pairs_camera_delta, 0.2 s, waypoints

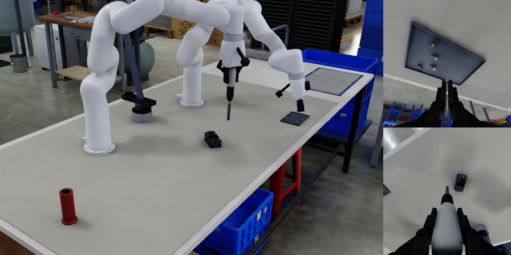R 161 -208 1670, -1 92 40, -88 18 -43, 36. L 531 -103 1996, 22 90 37, 13 -41 90, 3. Camera 788, 2 -91 -41

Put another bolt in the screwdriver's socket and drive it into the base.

R: position x=+0 y=-1 z=-1 grip=-36 | L: position x=+0 y=-5 z=-3 rotation rx=+0.0 ry=-0.1 rz=+0.1 grip=-3
